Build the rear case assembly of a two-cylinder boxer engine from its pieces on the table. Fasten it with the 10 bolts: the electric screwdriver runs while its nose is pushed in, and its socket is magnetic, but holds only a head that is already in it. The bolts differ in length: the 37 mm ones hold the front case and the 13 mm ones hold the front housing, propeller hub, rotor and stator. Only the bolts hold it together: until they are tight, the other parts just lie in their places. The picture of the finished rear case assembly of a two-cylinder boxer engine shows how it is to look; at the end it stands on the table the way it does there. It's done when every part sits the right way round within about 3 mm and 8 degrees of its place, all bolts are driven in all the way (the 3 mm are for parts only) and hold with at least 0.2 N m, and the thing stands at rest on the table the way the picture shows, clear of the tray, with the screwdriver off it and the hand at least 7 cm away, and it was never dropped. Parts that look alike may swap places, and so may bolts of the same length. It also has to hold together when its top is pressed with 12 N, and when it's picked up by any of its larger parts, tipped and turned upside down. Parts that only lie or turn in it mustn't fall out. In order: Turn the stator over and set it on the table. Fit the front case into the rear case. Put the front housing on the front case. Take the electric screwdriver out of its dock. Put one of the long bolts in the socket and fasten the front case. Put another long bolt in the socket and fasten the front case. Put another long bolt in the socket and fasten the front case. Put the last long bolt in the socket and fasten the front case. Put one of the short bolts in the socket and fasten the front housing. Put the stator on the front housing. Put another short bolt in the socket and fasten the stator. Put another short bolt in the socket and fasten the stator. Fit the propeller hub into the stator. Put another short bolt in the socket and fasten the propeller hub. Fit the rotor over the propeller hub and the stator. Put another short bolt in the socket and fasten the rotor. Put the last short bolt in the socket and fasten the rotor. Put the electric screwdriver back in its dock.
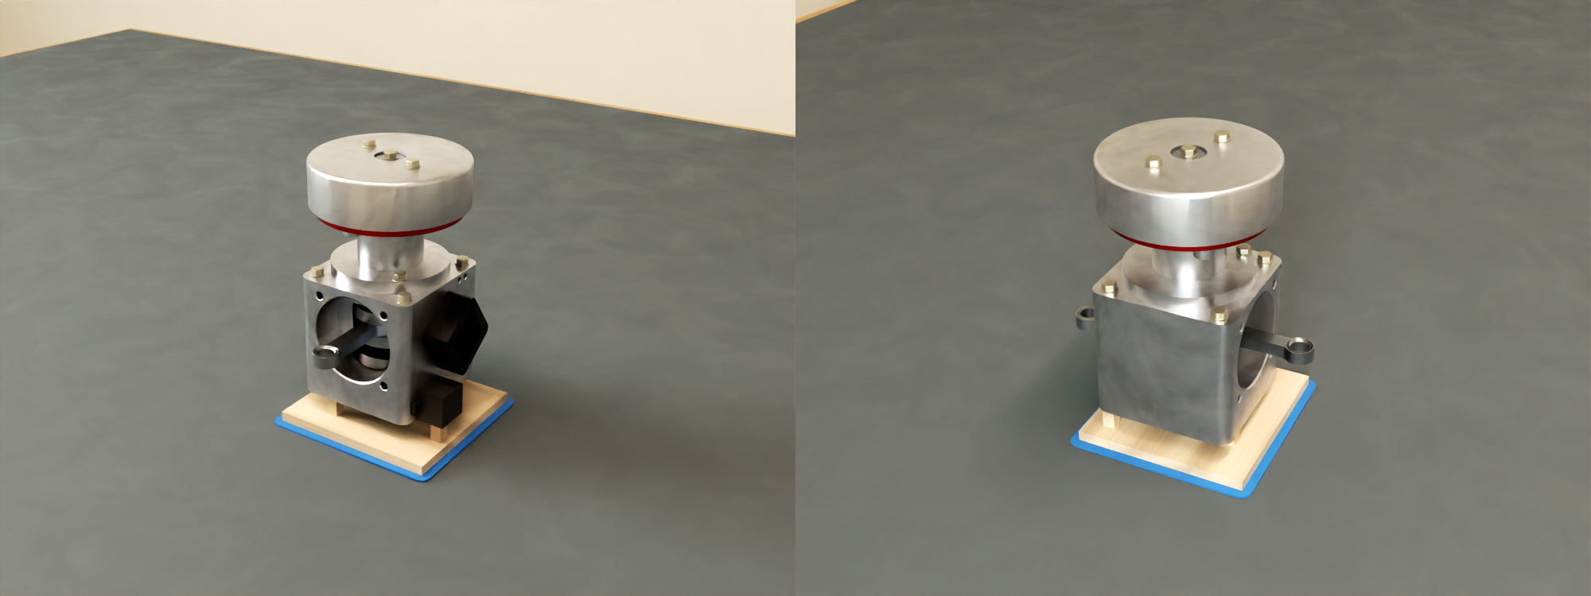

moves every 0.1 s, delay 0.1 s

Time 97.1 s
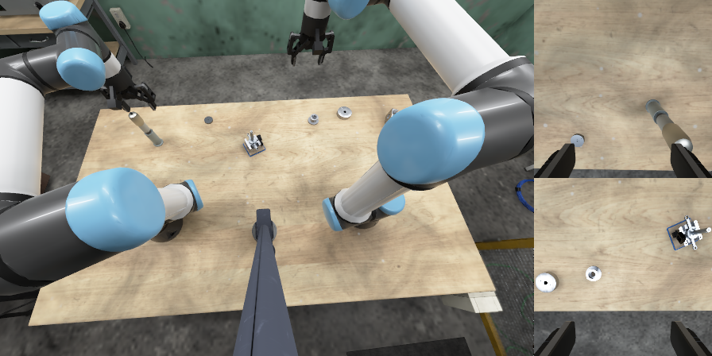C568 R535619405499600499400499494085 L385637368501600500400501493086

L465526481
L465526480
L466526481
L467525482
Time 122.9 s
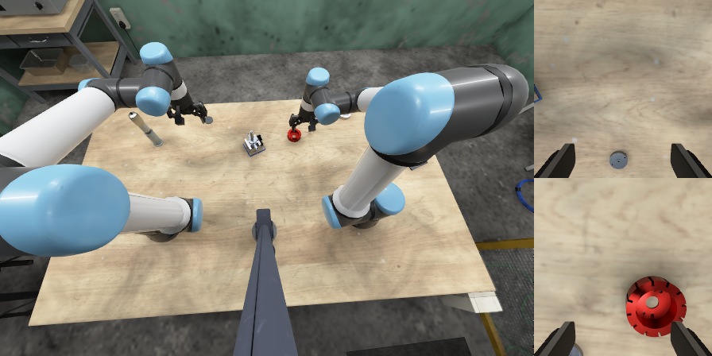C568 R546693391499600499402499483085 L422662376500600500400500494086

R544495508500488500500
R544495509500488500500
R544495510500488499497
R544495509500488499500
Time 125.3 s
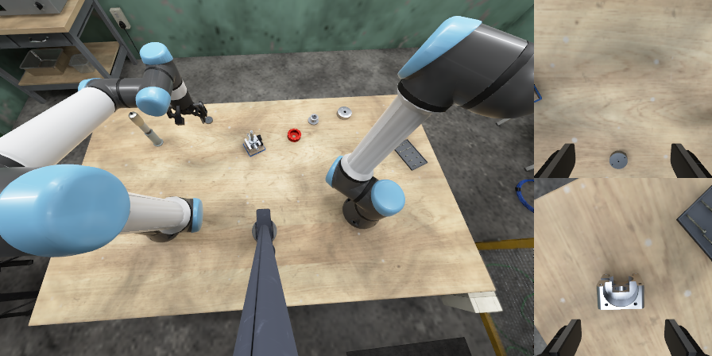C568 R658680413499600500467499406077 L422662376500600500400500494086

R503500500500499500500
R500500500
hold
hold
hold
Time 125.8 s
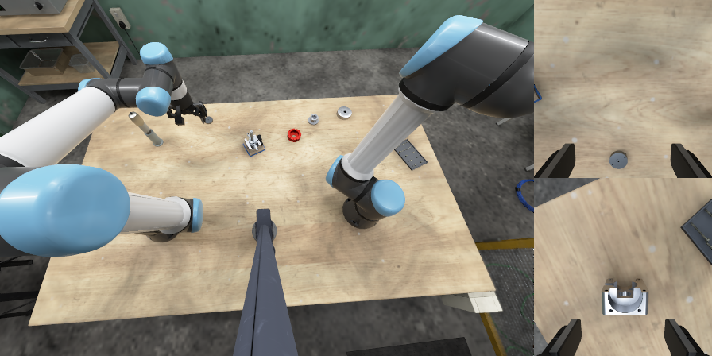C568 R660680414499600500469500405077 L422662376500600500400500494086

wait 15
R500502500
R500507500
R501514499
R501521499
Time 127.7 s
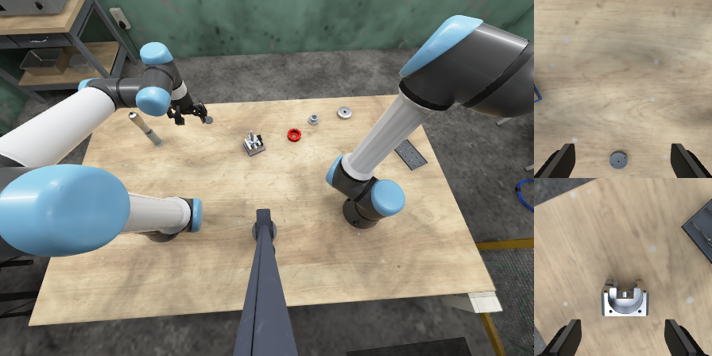C568 R660681414499600500468499405077 L422662376500600500400500494086

R501524499
R500522499
R500517499
R500510500
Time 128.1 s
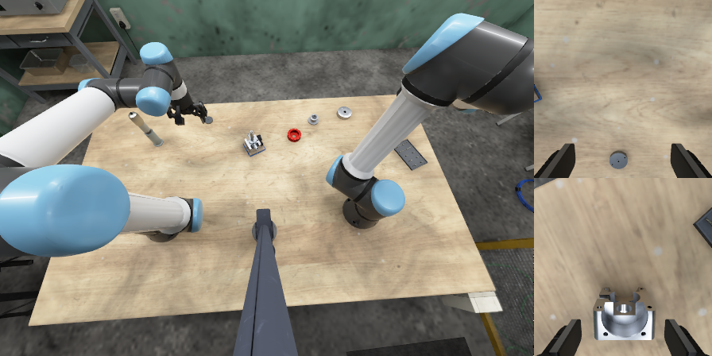C568 R660691413499600500468499405077 L422662376500600500400500494086

R500505500
hold
hold
R500500500500500500474
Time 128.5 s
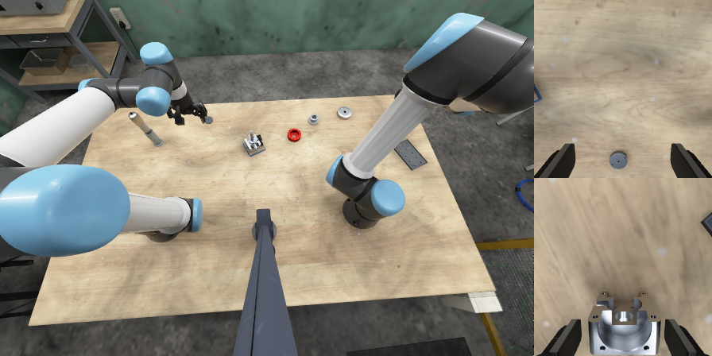C568 R660694413499600500468499405077 L422662376500600500400500494086

hold
hold
hold
hold
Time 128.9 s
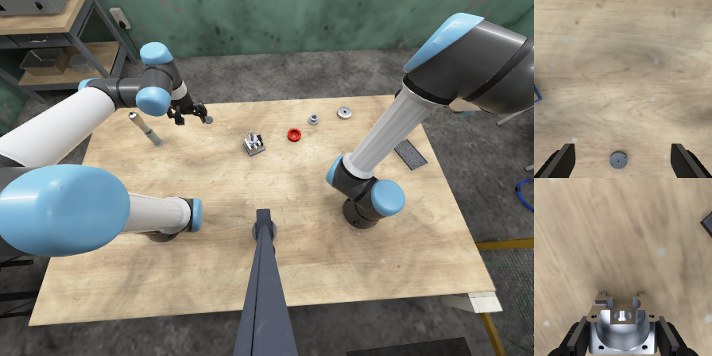C568 R660694413499600500468499405060 L422662376500600500400500494086

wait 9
R500500500 L502499501500501499500
R500497500 L506497503499502498500
R499492499 L511493506497505496500
R497485499 L519488511495509493500
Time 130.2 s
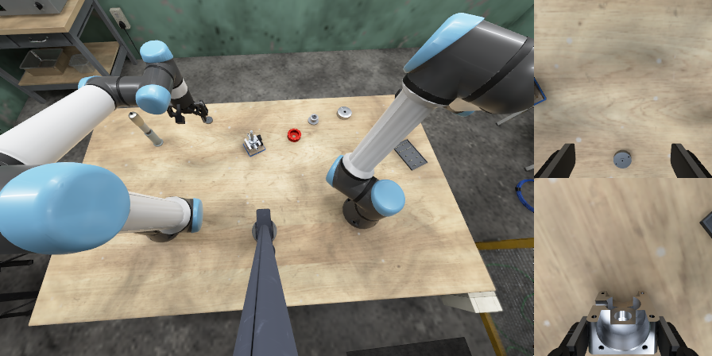C568 R660693413499600500468499405060 L424661376502600499400502496086

R490480499501501501500 L526484515493512491500
R479481497501502503500 L531481517491514489500
R470483496501503504500 L534479518490515487500
R462485496501504505500 L535479519490515486500
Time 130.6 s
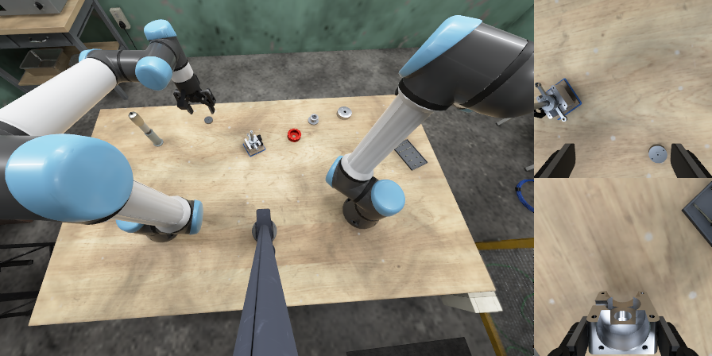C568 R654685412497600501466500406060 L436653383514598486402516514086

R458485496502505506500 L534479519490515487497
R456486495502504506500 L534479520490515487507
R456486495502504506500 L535479520490516486500
R455487495502505506500 L534480519490516486500
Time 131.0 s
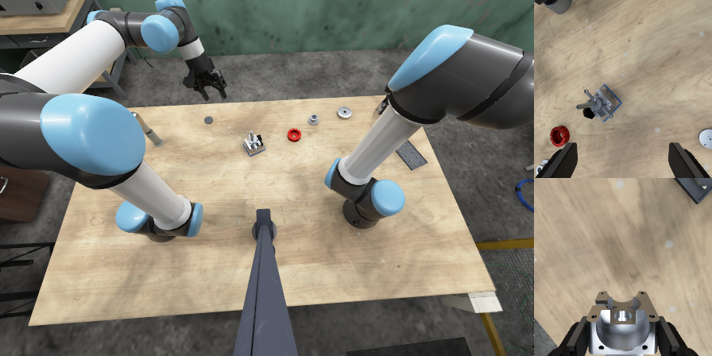C568 R635679410489599505460500408060 L451644391527591468413537532083

R456487494502505506500 L533480519490515486500
R457487494502504506500 L534479519489515486500
R455487495502504507500 L533480518489515487497
R454488494502504507500 L530482516491514488500
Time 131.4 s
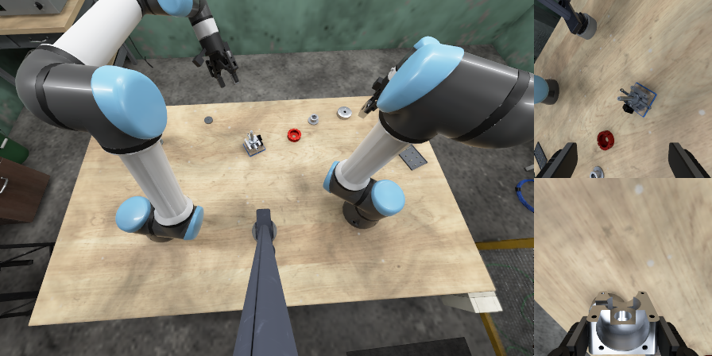C568 R616673407482598509454500411060 L466635400533579449431557544083

R453487494503505507500 L525485514492511490500
R455486495503505506500 L518489510494508492500
R455486495502504506500 L511494505496505495500
R456487495502504507500
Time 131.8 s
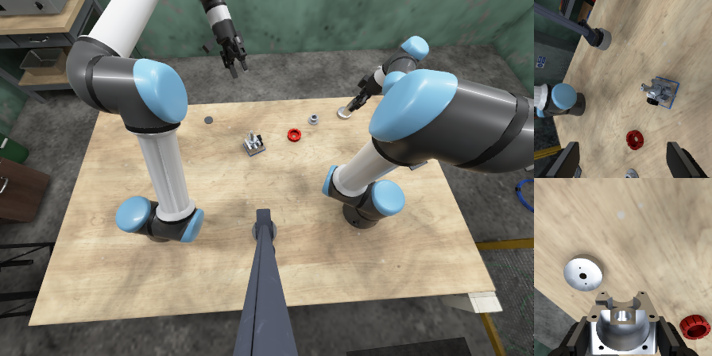C568 R595668405475596514447499415060 L475629405534570437446569548080

R456487495502504507500 L501500501498500499500
R455486495502504506500
R456486495502505506500
R456486495503505506500
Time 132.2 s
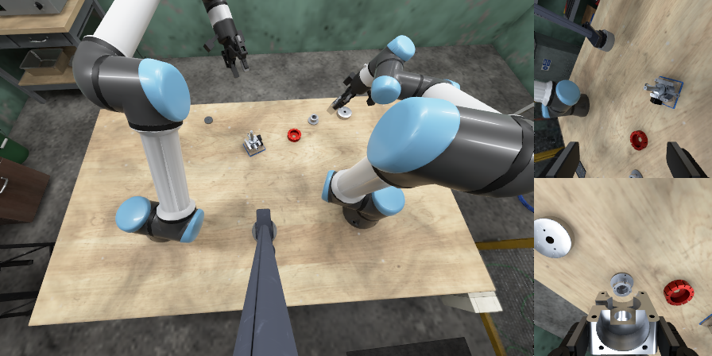C568 R576662402468593518442496419060 L476628405534568435447571547080

R456487495503504507500 L500500500
R457488495502504506500
R455487495502504506500
R454486495503504506500
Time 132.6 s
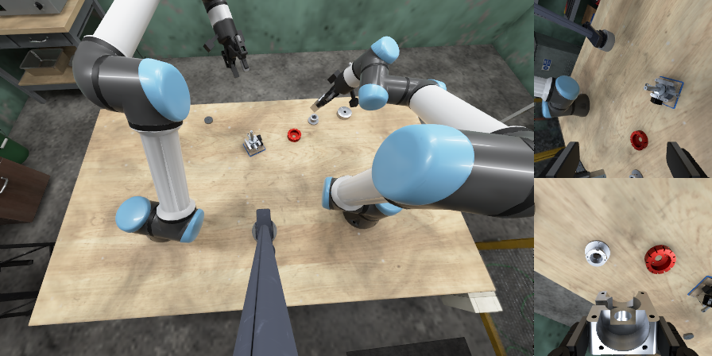C568 R556657400462590524437494423060 L476628405534568435447571547080

R454485495503505507500
R456486495503505507500
R456486495503504507500
R456487496503504506500
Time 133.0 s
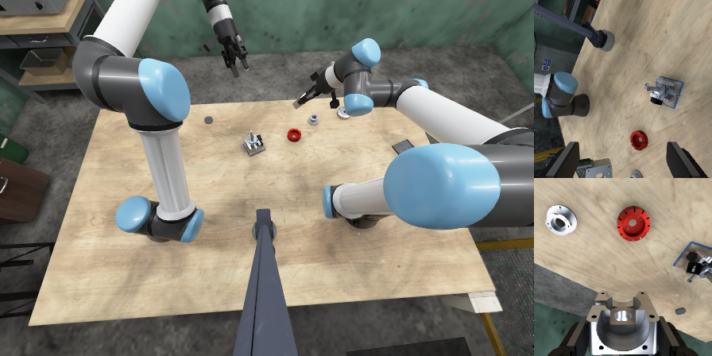C568 R536651398457585530432491427060 L476628405534568435447571547080

R456487496502504506500
R456486495502504506500
R456486495503504506500
R455486496503505506500
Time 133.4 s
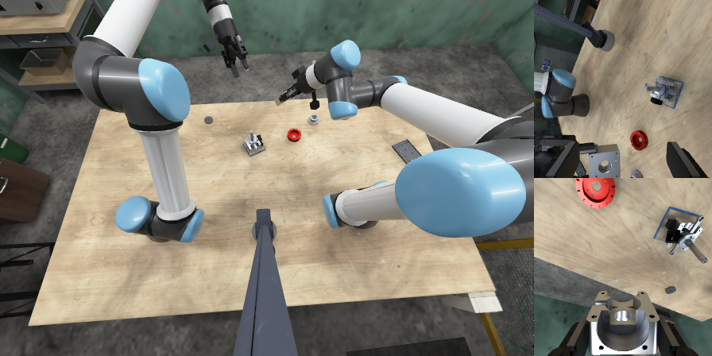C568 R517645396453581535428488432060 L476628405534568435447571547080

R455486496503505507500
R455487495503504507500
R456487495503504506500
R461488495502504506500
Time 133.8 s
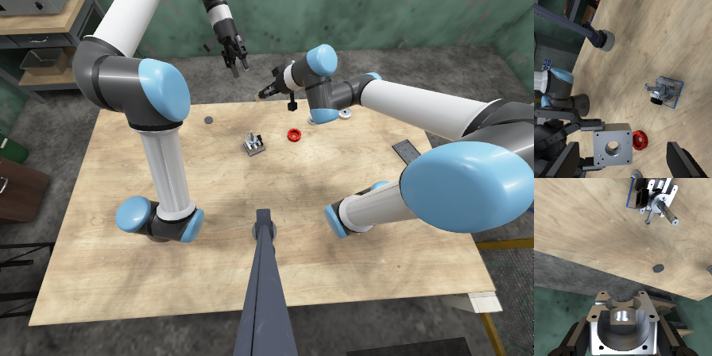C568 R497640394449575542424484436060 L476628405534568435447571547080

R468490496502503505500
R477493498502502503500
R487495499501501502500
R495497500
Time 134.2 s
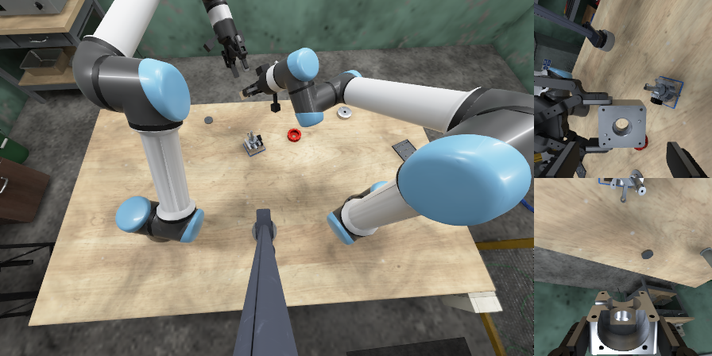C568 R485636392447572546423481440060 L476628405534568435447571547080

hold
hold
hold
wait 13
L501502498
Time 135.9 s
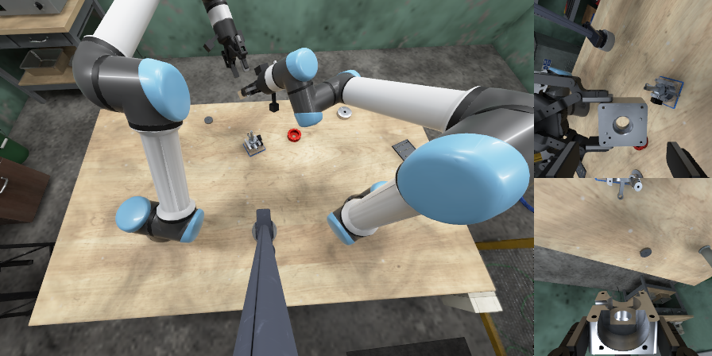C568 R484636392447571546423481439060 L476628405534568435447571547080

L503505495
L505510490499500499500
L508515485
L509516484
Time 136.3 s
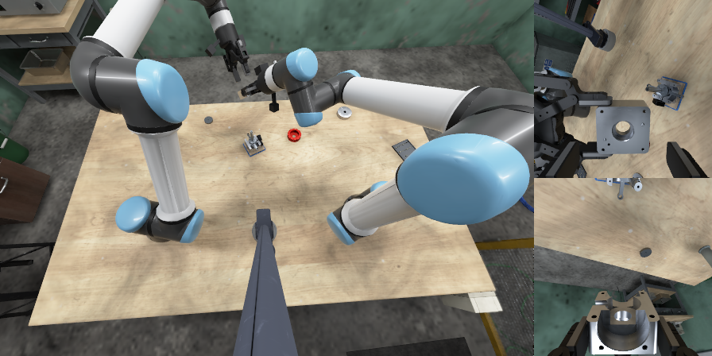C568 R484636392447571546423481439060 L477632402535567435448572546080

L507514486500500500500
L504511490
L503506494
L502502497
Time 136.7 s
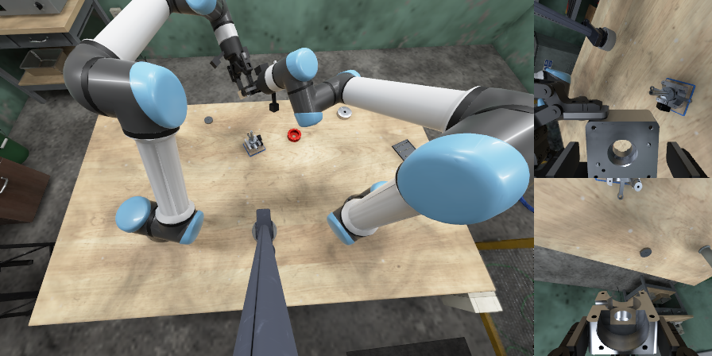C568 R484636392447571546423481439060 L480638396535567434448572546080

hold
hold
hold
L500500500500500499474
hold
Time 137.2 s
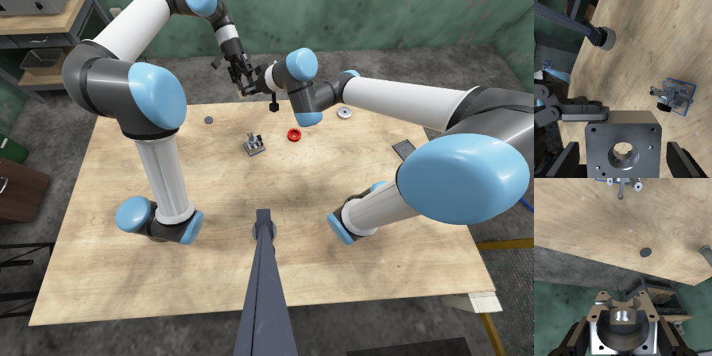C568 R484636392447571546423481439060 L480638396535567435448572546080

hold
R500500500501500501500
hold
hold
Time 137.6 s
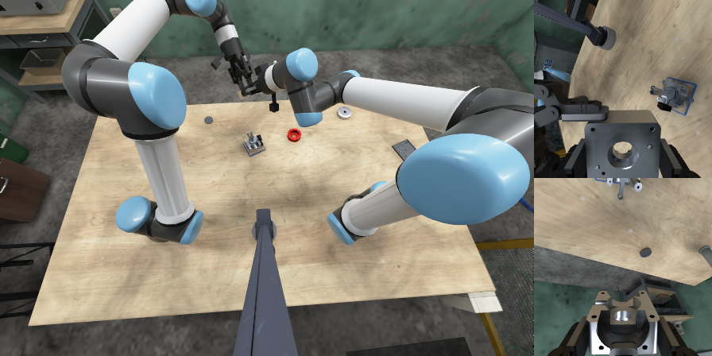C568 R484636392446571546423481439060 L480638396535567435448572546063

hold
hold
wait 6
R499500500500500500517
hold
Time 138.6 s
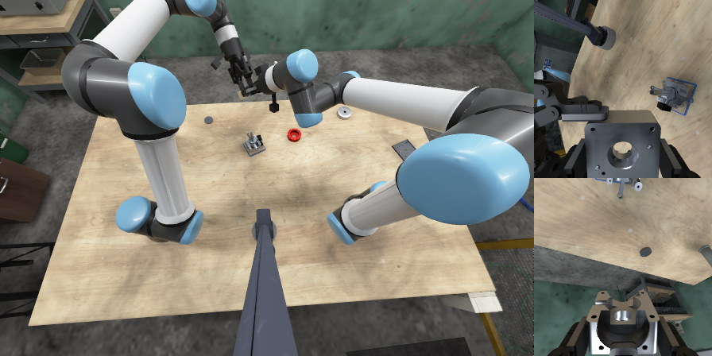C568 R484636392446571546423481439060 L480638396535567435448572546063

R500500500
hold
hold
R502498499
R504495497
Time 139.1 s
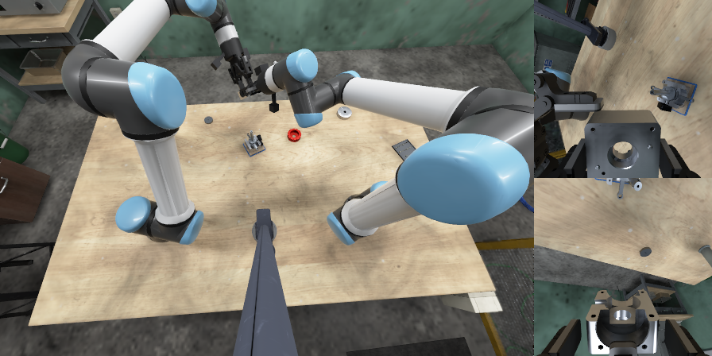C568 R484636392446571546423481439077 L481638396535567435449572546063

R507490493
R511485490
R514482489
R516483489499501499503
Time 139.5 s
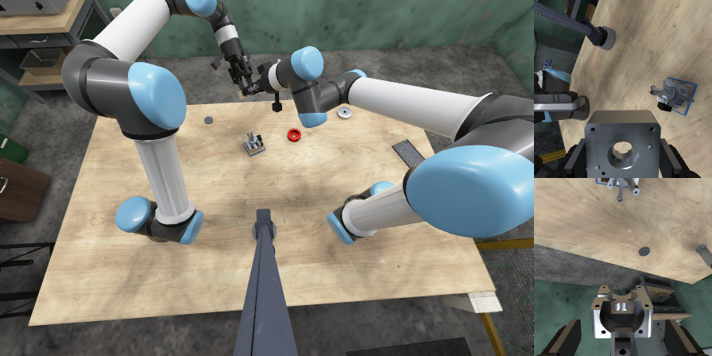C568 R487631389446570546423481439077 L480638396536567435449572546063

R520490493498502498503 L500500501500500501500
R523499498496504498494 L499501500502500501500
R527512505493506496500 L500506495506502502500
R529522511491508495496 L501511489512504504500
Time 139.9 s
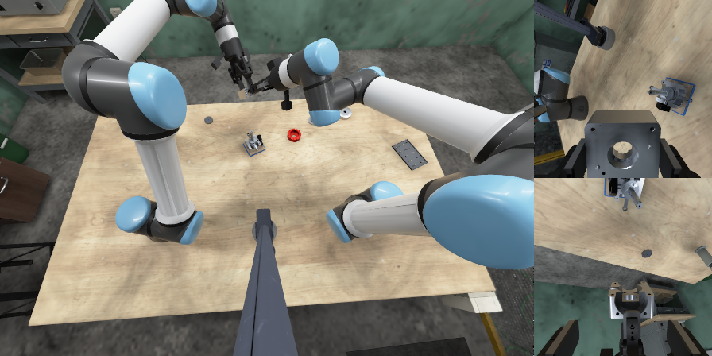C568 R496627386449573546421480442075 L480638396535568435448572547063

R530528514491509495500 L502518483517505507500
R531529514491509494500 L502522480522506508500
R532530514490509494500 L503524477524507509500
R532529514490509495496 L502524477525507509500
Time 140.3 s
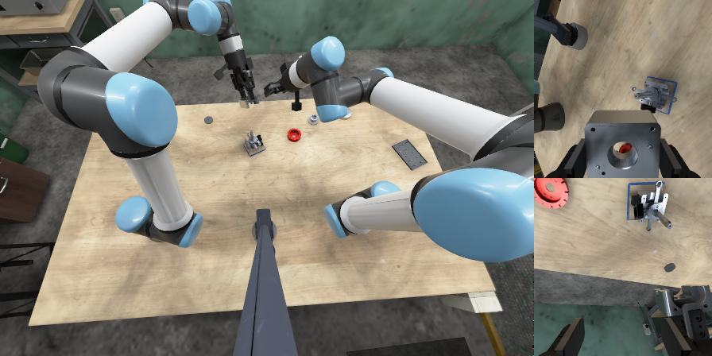C568 R509638391460582541413479456072 L481646389524583450447555565063

R532528514491510494500 L502524477525507509500
R532529514491510494500 L502523478525507509500
R532529515490510494500 L502523480522506508500
R532529515490509494496 L502523482519505507500
